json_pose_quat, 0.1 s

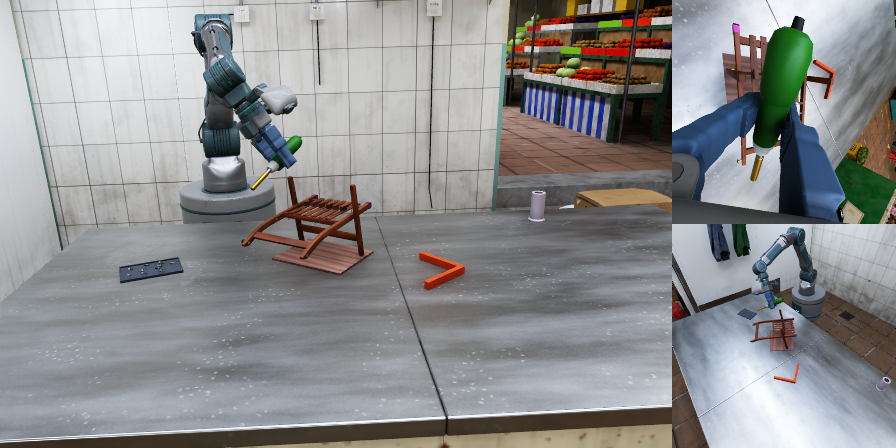R 615 258 256, 5 56 -83, 73 54 41, 25. Base. Camera 1924 324 534, -95 3 -32, 5 100 -3
{"arm": {"position": [0.615, 0.258, 0.256], "rotation": [0.093, -0.389, -0.874, -0.277], "gripper": 0.025}, "base": [0.000, 0.000, 0.000]}

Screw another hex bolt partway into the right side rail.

{"arm": {"position": [0.594, 0.210, 0.239], "rotation": [0.050, -0.298, -0.925, -0.230], "gripper": 0.000}}
